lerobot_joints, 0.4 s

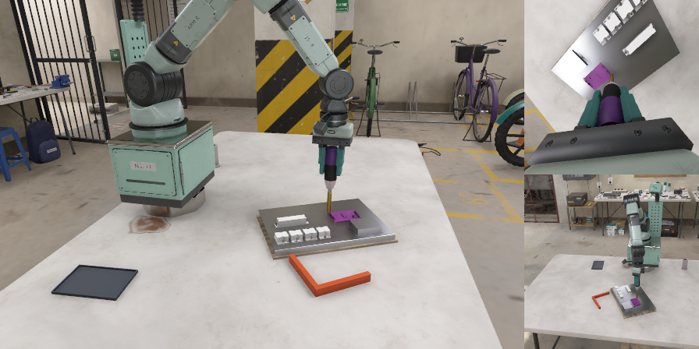R joints 12 43 18 104 -20 37 -67, 485 -21 920, -1 0 -100, -100 8 1, 33. Camera 550 -932 1271, -25 89 -37, 97 26 -2
{"j1.pos": 12.1, "j2.pos": 43.0, "j3.pos": 17.9, "j4.pos": 103.8, "j5.pos": -20.4, "j6.pos": 36.6, "j7.pos": -67.2, "grip.pos": 35}

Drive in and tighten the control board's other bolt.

{"j1.pos": 12.1, "j2.pos": 43.4, "j3.pos": 17.7, "j4.pos": 103.9, "j5.pos": -20.6, "j6.pos": 35.9, "j7.pos": -67.1, "grip.pos": 1}
